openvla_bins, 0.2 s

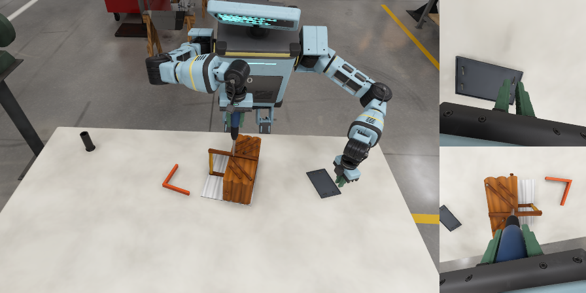R 56 -85 1068, 0 69 72, -100 -3 4, 34. L 516 156 1249, 0 70 72, 28 69 -67, 12. Base. Camera 1823, 0 -70 -71

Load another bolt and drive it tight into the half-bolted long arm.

128 133 132 128 128 128 1 128 128 128 128 128 128 27 128 128 128
